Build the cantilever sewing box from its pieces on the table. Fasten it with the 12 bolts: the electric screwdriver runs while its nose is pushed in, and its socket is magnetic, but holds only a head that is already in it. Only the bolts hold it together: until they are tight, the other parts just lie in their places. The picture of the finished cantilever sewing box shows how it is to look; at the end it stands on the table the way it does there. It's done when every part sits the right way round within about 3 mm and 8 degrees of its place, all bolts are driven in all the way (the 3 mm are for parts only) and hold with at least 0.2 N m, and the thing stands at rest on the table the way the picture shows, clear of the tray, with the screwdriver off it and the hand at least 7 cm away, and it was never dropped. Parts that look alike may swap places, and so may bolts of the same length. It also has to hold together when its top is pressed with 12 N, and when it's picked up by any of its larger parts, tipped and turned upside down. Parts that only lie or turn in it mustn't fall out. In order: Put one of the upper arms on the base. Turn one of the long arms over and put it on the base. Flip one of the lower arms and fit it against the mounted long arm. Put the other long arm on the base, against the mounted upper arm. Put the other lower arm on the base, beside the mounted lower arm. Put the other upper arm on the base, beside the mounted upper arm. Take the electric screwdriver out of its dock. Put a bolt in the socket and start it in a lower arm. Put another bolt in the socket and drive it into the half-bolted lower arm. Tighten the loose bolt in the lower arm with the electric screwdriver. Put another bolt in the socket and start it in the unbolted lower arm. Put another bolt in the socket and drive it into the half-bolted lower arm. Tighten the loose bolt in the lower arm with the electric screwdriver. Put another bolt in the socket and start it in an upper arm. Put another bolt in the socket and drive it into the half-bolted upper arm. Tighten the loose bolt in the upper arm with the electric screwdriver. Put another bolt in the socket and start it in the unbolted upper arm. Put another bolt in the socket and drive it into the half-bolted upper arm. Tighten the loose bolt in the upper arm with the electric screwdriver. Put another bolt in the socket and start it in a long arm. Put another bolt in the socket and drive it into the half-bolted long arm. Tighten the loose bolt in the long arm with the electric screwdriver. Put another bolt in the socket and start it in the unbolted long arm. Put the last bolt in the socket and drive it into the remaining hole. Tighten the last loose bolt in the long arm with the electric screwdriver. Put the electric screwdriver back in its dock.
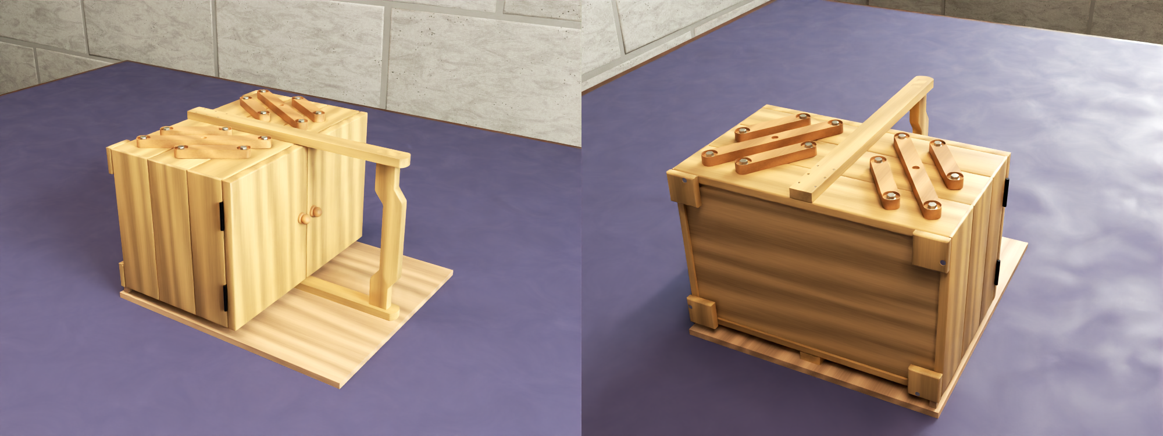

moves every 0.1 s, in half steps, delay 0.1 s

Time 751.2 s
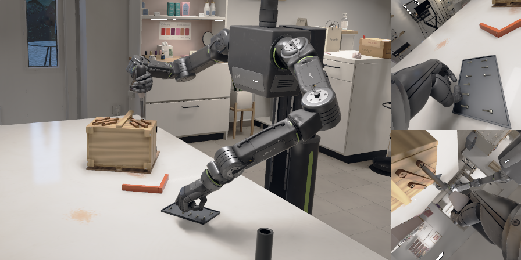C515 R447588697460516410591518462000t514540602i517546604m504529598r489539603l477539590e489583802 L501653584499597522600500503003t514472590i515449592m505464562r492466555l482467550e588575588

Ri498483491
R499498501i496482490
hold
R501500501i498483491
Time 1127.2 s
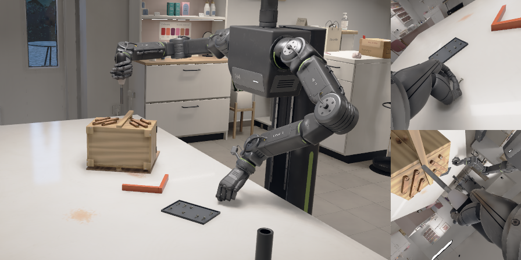C515 R425578713447517417584522451000t514541601i518546604m504529599r489539603l477539591e484561809 L526660621483597514564500577000t515464588i516455590m506463554r492465548l482466544e599579591

Lr500499499l500499499
L501498499t501497499
L501494499r500499499
L501490499
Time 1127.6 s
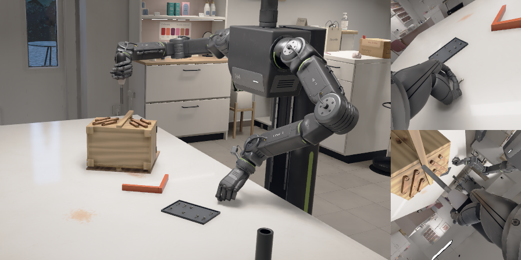C515 R425578713447517417584522451000t514541601i518546604m504529599r489539603l477539591e484561809 L526660621483597514564500577000t515465589i516456590m506462553r492464547l482465543e600579590

L503486500
L503482500
L503502500
hold
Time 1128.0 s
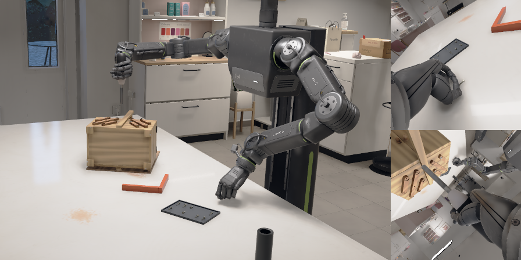C515 R425578713447517417584522451000t514541601i518546604m504529599r489539603l477539591e484560809 L526658621483597514564500577000t515465589i516456590m506462553r491464547l482465543e600578590

hold
hold
hold
hold
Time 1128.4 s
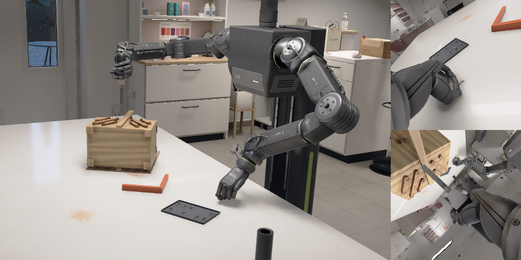C515 R425578713447517417584522451000t514541601i518546604m504529599r489539603l477539591e484560809 L526659621483597514564500577000t515464589i516456590m506462553r491464547l482465543e600579590

hold
Lt500498500i500502499
L503494500t500497499i500503499
L504490499
L506482497t500499500i500502499m500501502r500500501l500500501
L509476495t500502501i500499500m500501503r500501505l501502503
L510474493t500507502i499494501m500503506
